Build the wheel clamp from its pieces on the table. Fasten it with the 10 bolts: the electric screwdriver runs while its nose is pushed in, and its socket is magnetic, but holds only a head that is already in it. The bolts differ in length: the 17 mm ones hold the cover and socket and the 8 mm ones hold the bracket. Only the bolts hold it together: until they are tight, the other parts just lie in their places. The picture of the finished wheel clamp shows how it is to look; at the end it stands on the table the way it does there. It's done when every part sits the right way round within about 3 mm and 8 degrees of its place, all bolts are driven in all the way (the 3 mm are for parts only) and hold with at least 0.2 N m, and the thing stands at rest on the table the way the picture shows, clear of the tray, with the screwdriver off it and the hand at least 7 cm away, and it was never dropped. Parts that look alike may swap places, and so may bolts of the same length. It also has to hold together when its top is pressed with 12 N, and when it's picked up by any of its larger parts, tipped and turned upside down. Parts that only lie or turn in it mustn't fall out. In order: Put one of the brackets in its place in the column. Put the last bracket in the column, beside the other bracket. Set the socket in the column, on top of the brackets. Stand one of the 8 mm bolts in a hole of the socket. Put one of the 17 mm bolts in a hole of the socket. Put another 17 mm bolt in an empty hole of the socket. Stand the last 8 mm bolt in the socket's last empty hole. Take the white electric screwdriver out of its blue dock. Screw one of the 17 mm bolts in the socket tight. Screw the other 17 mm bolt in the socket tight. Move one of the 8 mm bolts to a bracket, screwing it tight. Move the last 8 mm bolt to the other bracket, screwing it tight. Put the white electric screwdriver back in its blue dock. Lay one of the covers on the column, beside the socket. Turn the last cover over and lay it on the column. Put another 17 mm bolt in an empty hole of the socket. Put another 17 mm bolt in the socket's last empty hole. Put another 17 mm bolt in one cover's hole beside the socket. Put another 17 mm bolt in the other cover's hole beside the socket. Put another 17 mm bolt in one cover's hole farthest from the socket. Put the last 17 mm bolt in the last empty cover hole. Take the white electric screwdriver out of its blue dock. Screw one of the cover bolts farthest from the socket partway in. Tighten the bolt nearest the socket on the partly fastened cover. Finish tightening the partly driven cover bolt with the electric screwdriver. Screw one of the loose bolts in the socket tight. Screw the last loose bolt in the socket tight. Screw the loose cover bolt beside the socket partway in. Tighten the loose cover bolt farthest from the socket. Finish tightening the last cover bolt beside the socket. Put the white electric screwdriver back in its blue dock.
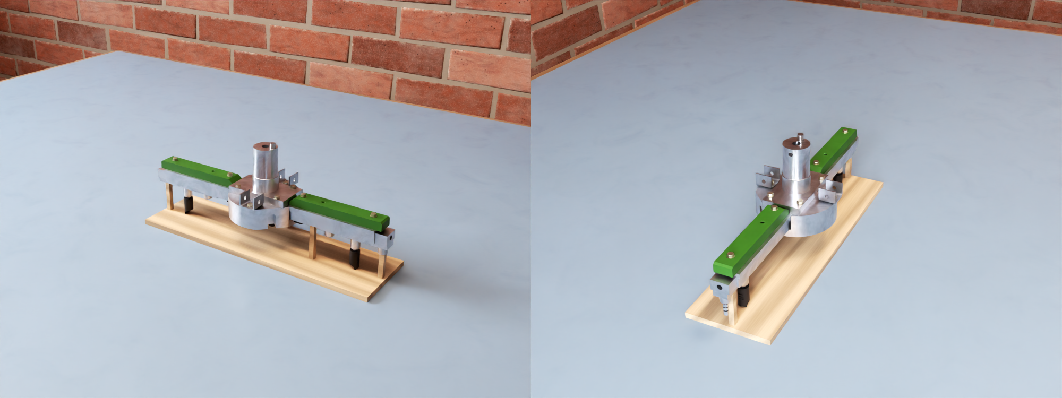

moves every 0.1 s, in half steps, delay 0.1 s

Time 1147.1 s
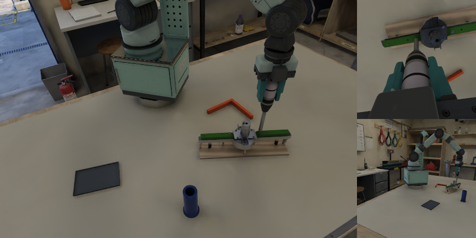C543 R563611390500600500400500500036e510506431

R500502500
hold
R500500500
hold
R500500500
R500502500
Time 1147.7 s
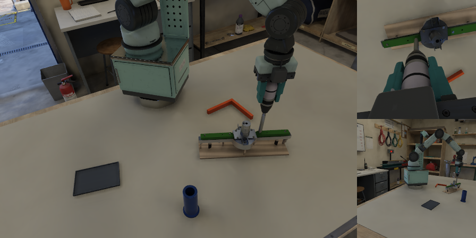C543 R563612390500600500400500500036e510506431

R500502500
R500502500
hold
R500498500
hold
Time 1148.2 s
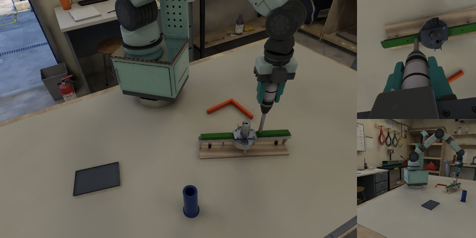C543 R563612389500600500400500500036e511507430

hold
hold
hold
hold
hold
